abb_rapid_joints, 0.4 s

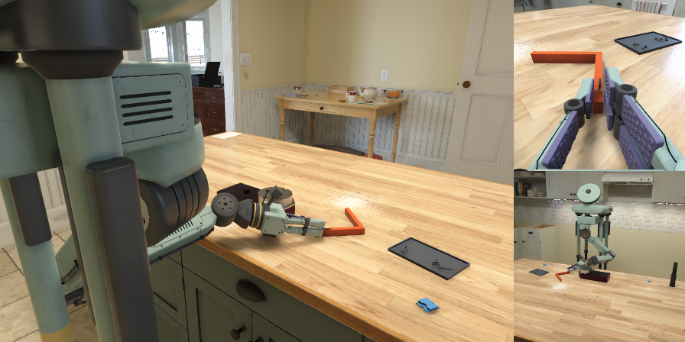R joints -109 51 103 122 81 36 50, 701 48 793, 73 -65 -23, -67 -75 0, 12. Torso joints 620. Base. Camera -3 -406 1222, 69 65 -32, 68 -73 -1
MoveAbsJ [-109.0,50.5,103.5,122.3,80.6,36.4,50.1], vmax, fine, tool0;
g_MoveTo 12.1;
Set_torso [620.3];
Set_base [0.0,0.0,0.0];

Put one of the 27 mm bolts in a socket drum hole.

g_MoveTo 0.0;
Set_base [0.0,0.1,0.0];
